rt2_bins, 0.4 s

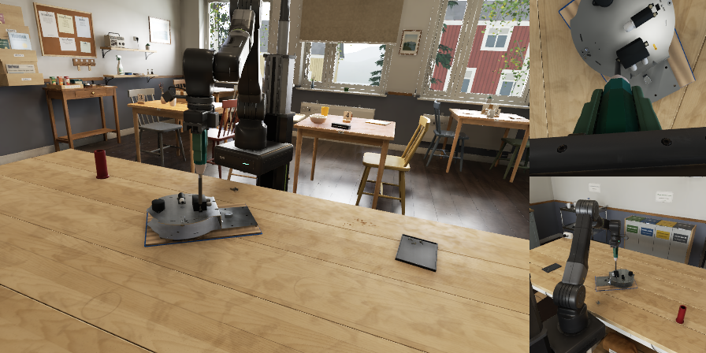R 618 233 987, 0 -2 -100, -91 -41 1, 31. Base. Camera 1214 813 1227, -80 -50 -34, -55 84 5

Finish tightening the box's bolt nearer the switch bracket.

0 127 128 121 128 128 128 206 128 128 128
